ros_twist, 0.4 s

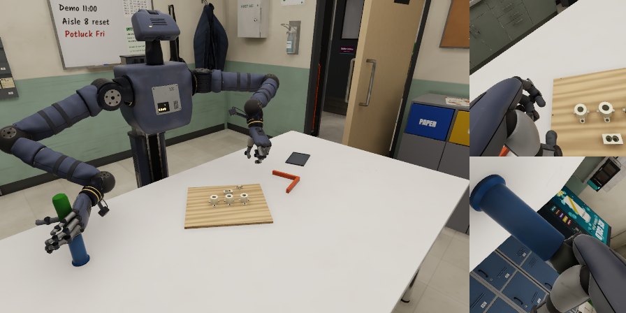R 397 -564 127, -3 -100 -8, 99 -2 -16, 96, tips 15 -13 123, 21 102 125, 4 106 125, -13 107 121, -28 101 104. L 498 127 152, -7 -25 -97, -97 26 0, 24, tips 16 -20 107, 16 -75 108, 6 -44 75, -10 -40 66, -22 -39 59. Camera 1186 -616 624, -66 63 -41, 69 73 0

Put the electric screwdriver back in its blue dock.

right_twist: {linear: {x: 0.002, y: 0.068, z: 0.001}, angular: {x: 0.00, y: 0.00, z: 0.00}}
right_gripper: {position: 0.096}
right_thumb: {thumb_x: 0.000, thumb_y: 0.000, thumb_z: 0.000}
right_index: {index_x: 0.000, index_y: 0.000, index_z: 0.000}
right_middle: {middle_x: 0.000, middle_y: 0.000, middle_z: 0.000}
right_ring: {ring_x: 0.000, ring_y: 0.000, ring_z: 0.000}
right_little: {little_x: 0.000, little_y: 0.000, little_z: 0.000}
left_twist: {linear: {x: 0.000, y: 0.000, z: 0.000}, angular: {x: 0.00, y: 0.00, z: 0.00}}
left_gripper: {position: 0.025}
left_thumb: {thumb_x: 0.000, thumb_y: 0.000, thumb_z: 0.000}
left_index: {index_x: 0.000, index_y: 0.000, index_z: 0.000}
left_middle: {middle_x: 0.000, middle_y: 0.000, middle_z: 0.000}
left_ring: {ring_x: 0.000, ring_y: 0.000, ring_z: 0.000}
left_little: {little_x: 0.000, little_y: 0.000, little_z: 0.000}
